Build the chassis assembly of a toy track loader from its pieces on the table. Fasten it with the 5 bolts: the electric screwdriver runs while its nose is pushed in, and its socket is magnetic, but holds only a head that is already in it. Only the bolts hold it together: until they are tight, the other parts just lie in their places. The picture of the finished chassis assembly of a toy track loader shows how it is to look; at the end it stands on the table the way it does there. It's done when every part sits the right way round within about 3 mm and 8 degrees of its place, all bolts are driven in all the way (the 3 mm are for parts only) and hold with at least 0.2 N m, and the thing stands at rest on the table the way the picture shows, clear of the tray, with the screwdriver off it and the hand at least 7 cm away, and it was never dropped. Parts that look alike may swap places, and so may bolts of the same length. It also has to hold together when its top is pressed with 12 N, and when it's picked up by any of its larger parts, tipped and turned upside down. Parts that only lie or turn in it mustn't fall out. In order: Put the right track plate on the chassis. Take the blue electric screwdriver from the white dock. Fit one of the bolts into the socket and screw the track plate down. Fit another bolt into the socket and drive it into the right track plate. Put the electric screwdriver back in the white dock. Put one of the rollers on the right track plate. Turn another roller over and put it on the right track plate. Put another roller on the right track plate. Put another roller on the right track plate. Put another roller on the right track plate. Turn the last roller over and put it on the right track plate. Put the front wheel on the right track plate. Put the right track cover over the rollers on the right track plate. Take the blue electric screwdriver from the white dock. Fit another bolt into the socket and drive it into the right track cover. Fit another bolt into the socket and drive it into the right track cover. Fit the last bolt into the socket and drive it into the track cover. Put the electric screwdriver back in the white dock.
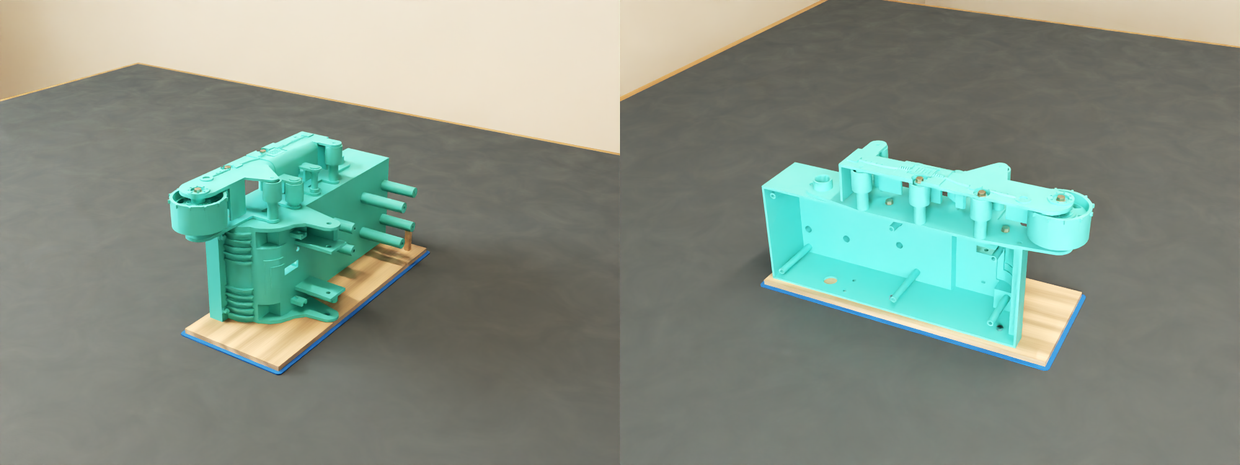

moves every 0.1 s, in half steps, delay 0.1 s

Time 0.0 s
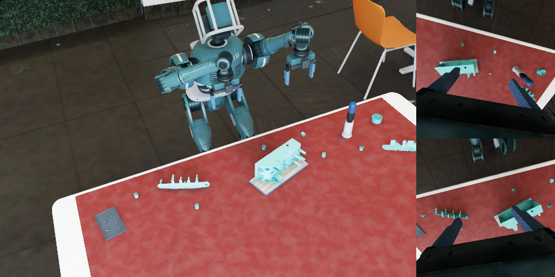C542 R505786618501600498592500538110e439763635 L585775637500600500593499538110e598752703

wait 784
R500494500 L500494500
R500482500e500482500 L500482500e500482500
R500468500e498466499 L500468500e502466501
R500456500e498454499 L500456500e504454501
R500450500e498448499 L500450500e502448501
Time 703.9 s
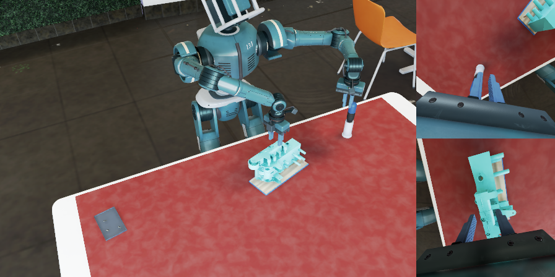C542 R556823591497600498564500423044e491730587 L639808628501600499411501545014e642762702

B500480500
B500474500
B500470500
B500467500
B500465500
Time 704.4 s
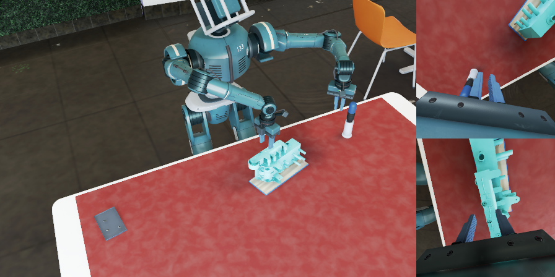C542 R544823587497600498564500423044e480730583 L627808623501600499411501545014e632762698

B500464501
B501464501
B501465500
B500468500
B500471500
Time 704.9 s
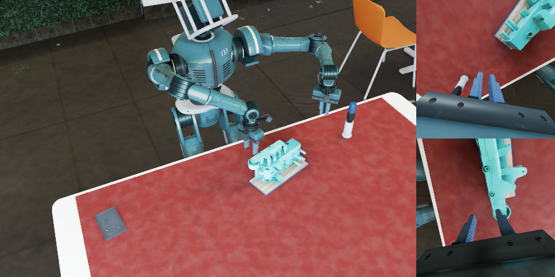C542 R525823579497600498564500423044e460730575 L608808616501600499411501545014e611762690

B500475500
B500480500
B500486500
B500493500
hold
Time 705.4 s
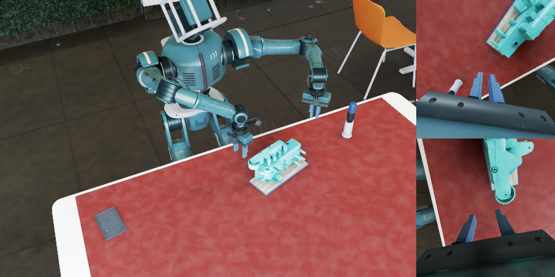C542 R517823576498600498564500423044e451730572 L600808612501600499411501545014e603762687

hold
hold
hold
hold
hold
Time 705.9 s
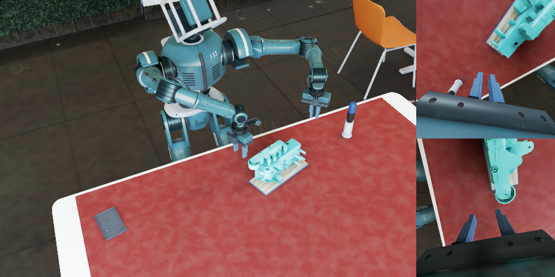C542 R517823576497600498564500423044e451730572 L600808613501600499411501545014e602762687

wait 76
R498500499 L502500501
R491502496 L509500504500494500500
R477502491 L521498513500488500513
R456504482 L543494526500478500500
R436508475 L563490539502468501525
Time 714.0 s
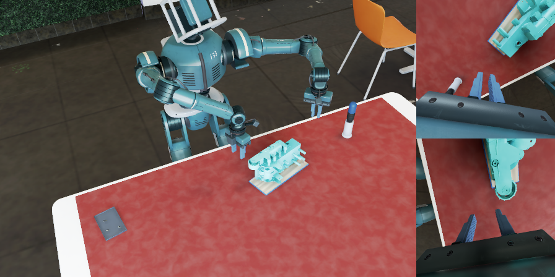C542 R512823574497600498564500423044e447729570 L604807615501600499407501537024e602760690

R415512470 L581486549502458501500
R402514468 L590484553502452501520
R399516465e404508479 L597486554502450501500
R399516465e392526478 L600490553502450501508
R400518464e384540482 L600496553500450500500
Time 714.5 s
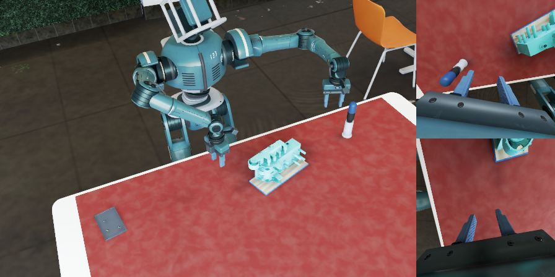C542 R487827565498600498564500423044e423730564 L628804629499600501400499495056e601756697

R402516465500500500500e384544492 L594504554500450500500
R399516465e387540502 L589518555503452500500
R398514463e389536513 L582528550503456500500
R400512464e396532523 L563534536501468498500
R402512468e401536529 L539538524501478498500
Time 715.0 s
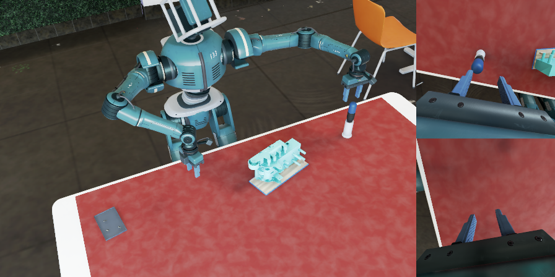C542 R463831556498600498564500423044e399738564 L649808641498600501409498458056e601756697

R412510471 L519528511501488498500
R423510473 L508520503
R443508480
R465504490 L498504499
R485502497
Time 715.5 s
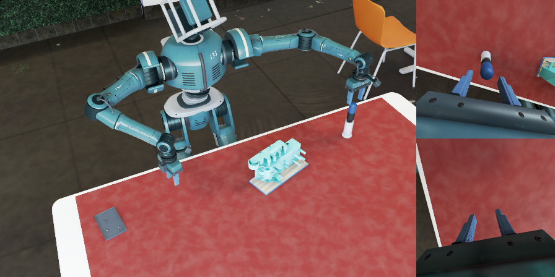C542 R444833550498600498564500423044e379744572 L652813643498600501413499451056e601757696

R496502499
hold
hold
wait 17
L500504500
L501512498
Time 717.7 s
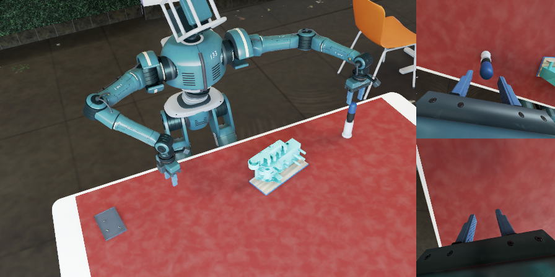C542 R442833550498600498564500423044e378745573 L652813643498600501413499451056e601757696

L500528497
L500544497
L496558499
L494566501
L496562502
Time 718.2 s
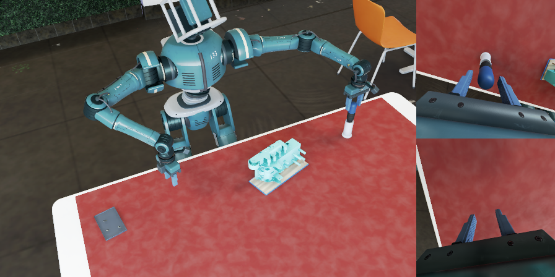C542 R442833550498600498564500423044e378745573 L652824643498600501413499452056e601759696

L500550500
L502534501
L500520500
L501508498
hold
